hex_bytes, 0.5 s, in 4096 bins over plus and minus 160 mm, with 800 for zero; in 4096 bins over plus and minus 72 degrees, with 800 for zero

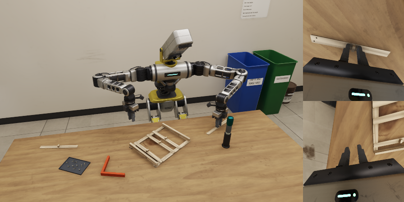R -158 809 1184, 1 100 0, 68 -1 -73, 24. L 431 912 1229, 0 100 0, 76 0 65, 23. Base. Camera 931, -2 50 87, 100 4 0

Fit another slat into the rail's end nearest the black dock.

800800800800800800C888037F1744800800800FF4800800800
